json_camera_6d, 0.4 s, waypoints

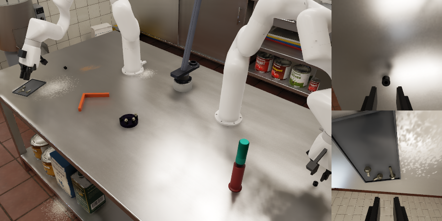R -710 -182 1545, -29 95 13, 84 32 -44, 20. L 536 212 1059, 0 81 59, -60 -47 65, 29. Camera 861, 0 -81 -59
{"right": {"position": [-0.710, -0.182, 1.545], "rotation": [0.457, 0.019, 0.889, 0.841, 0.316, -0.439], "gripper": 0.020}, "left": {"position": [0.536, 0.212, 1.059], "rotation": [-0.802, 0.347, -0.486, -0.597, -0.473, 0.648], "gripper": 0.029}}

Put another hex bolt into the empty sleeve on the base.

{"right": {"position": [-0.744, -0.174, 1.574], "rotation": [0.509, 0.085, 0.857, 0.784, 0.366, -0.502], "gripper": 0.020}, "left": {"position": [0.536, 0.212, 1.059], "rotation": [-0.802, 0.347, -0.487, -0.598, -0.473, 0.648], "gripper": 0.029}}
